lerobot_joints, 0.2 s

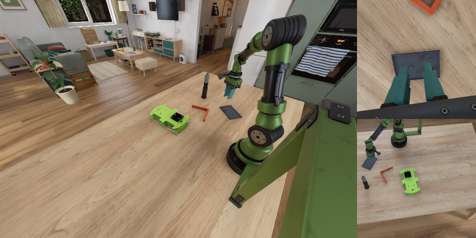R joints 17 17 -35 109 -7 68 43, 256 -273 146, 0 1 -100, 88 -48 0, 26. Camera 37 439 553, 50 -54 -67, -73 -68 0
{"j1.pos": 16.7, "j2.pos": 16.7, "j3.pos": -35.2, "j4.pos": 109.1, "j5.pos": -7.1, "j6.pos": 68.4, "j7.pos": 43.0, "grip.pos": 27}

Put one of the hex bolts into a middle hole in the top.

{"j1.pos": 21.7, "j2.pos": 18.6, "j3.pos": -37.2, "j4.pos": 107.0, "j5.pos": -6.0, "j6.pos": 68.9, "j7.pos": 39.6, "grip.pos": 27}
